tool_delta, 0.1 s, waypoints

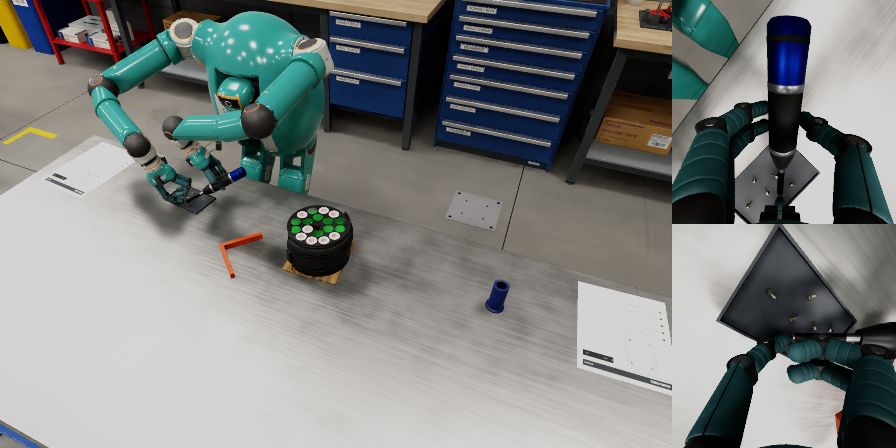R -523 988 1216, 32 95 6, 93 -33 17, 0, tips 0 -1 145, 12 11 108, -12 11 109. L -382 934 1242, 42 90 8, 17 0 -98, 28, tips 0 23 145, 12 -22 146, -12 -22 146. Base. Camera 1007, 0 67 74, 100 1 0

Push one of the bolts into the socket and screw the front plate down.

R500500500500501499500t500500500i500501500m500500500 L500500499500501498486t500476490i500520493m500519493 B500500500
